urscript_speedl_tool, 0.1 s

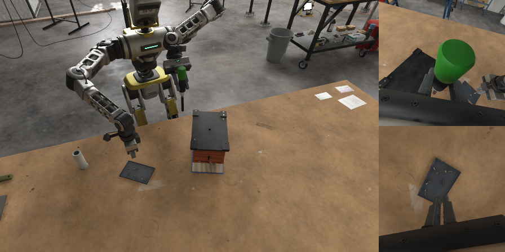R -256 833 651, 0 100 0, -40 0 92, 7. L -27 565 799, 25 61 -75, -95 0 -32, 29. Base. Camera 960, 0 71 71, 100 0 0

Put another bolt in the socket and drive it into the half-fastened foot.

speedl(in_tool([-0.007, 0.009, 0.190, 0.08, 0.01, 0.91]), a=5) # right
rq_move(235) # right
speedl(in_tool([0.000, 0.000, 0.000, 0.00, 0.00, 0.00]), a=5) # left
rq_move(255) # left
set_base([0.000, 0.000, 0.00])
